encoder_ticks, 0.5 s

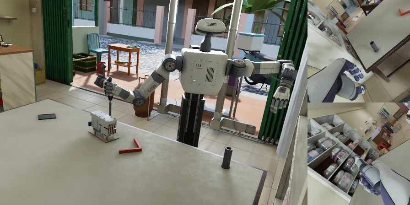R joints -10 32 65 99 115 -82 29, 363 -513 340, 40 92 3, 92 -40 6, 0, tips 64 96 79, 22 36 69, 5 31 64, -11 34 69, -28 42 75. L joints 67 101 -63 126 103 -55 -11, 402 368 284, 0 0 -100, -82 57 0, 16, tips 15 -31 124, 23 -62 125, 6 -62 125, -10 -40 66, -21 -39 60. Torso joints 700. Base. Camera 1807 -383 778, -94 4 -34, 1 100 9
1929,2408,2792,3174,3361,1116,2383,0,64,96,79,22,36,69,5,31,64,-11,34,69,-28,42,75,2813,3200,1336,3480,3222,1420,1919,16,15,-31,124,23,-62,125,6,-62,125,-10,-40,66,-21,-39,60,700,0,0,2048

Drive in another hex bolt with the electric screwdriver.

1900,2386,2831,3198,3379,1090,2385,0,63,96,79,22,37,64,5,35,60,-11,35,66,-28,42,73,2813,3201,1335,3480,3222,1421,1918,16,15,-30,124,23,-62,125,6,-62,125,-10,-40,66,-21,-39,60,700,0,0,2048
